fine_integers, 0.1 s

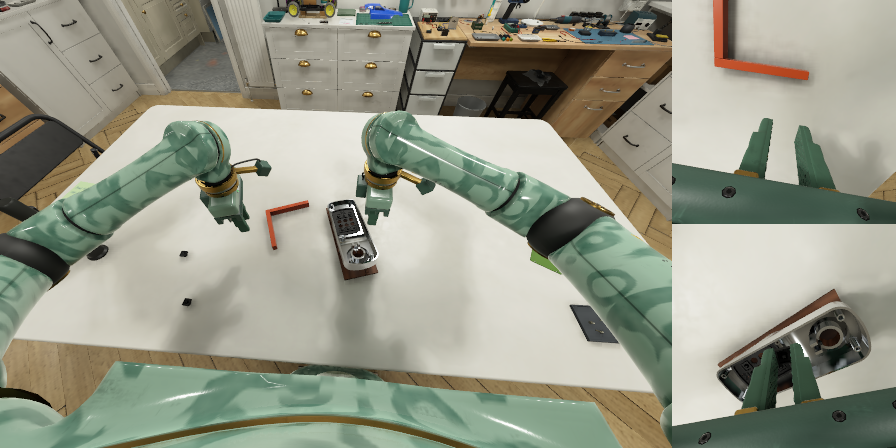R 481 -59 883, -2 0 -100, -100 6 2, 15. L 448 245 877, 1 0 -100, -96 -29 -1, 24. Base. Camera 158 5 1311, 57 4 -82, 7 -100 0
48097,-5895,88256,21422,-22797,-180,1480,44827,24488,87734,-25247,18686,-140,2446,0,0,0

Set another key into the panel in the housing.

51654,-2213,86810,23585,-20729,19,984,43385,29989,86891,-25237,18679,-11,2446,0,-5,-3
